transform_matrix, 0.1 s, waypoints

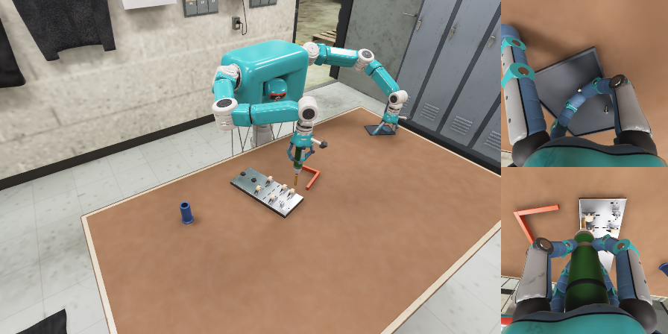R 520 -269 213, -2 -3 -100, -58 -81 3, 28, tips 0 -21 121, 22 0 122, 0 20 123, -19 0 122. L 493 512 2, 0 -1 -100, 97 -24 0, 0, tips 0 5 110, 91 0 113, 0 -6 111, -93 0 111. Base. Camera 1071 -954 895, -60 48 -65, 63 78 0
right matrix: 0.814 -0.580 -0.015 0.520 -0.581 -0.814 -0.031 -0.269 0.006 0.034 -0.999 0.213; gripper: 0.028; thumb: 0.000 -0.021 0.121; index: 0.022 0.000 0.122; middle: 0.000 0.020 0.123; ring: -0.019 0.000 0.122
left matrix: 0.237 0.971 -0.002 0.493 0.971 -0.237 -0.010 0.512 -0.010 0.001 -1.000 0.002; gripper: 0.000; thumb: 0.000 0.005 0.110; index: 0.091 0.000 0.113; middle: 0.000 -0.006 0.111; ring: -0.093 0.000 0.111
base: 0.000 0.000 0.000

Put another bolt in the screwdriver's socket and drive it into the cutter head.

right matrix: 0.814 -0.581 -0.019 0.520 -0.581 -0.813 -0.031 -0.269 0.003 0.036 -0.999 0.215; gripper: 0.013; thumb: 0.000 0.009 0.101; index: -0.021 -0.003 0.084; middle: 0.002 -0.023 0.086; ring: 0.022 -0.002 0.086
left matrix: 0.240 0.971 0.013 0.491 0.971 -0.240 -0.007 0.513 -0.004 0.014 -1.000 0.024; thumb: 0.000 -0.001 0.107; index: 0.089 0.000 0.115; middle: 0.000 0.002 0.105; ring: -0.086 0.000 0.117
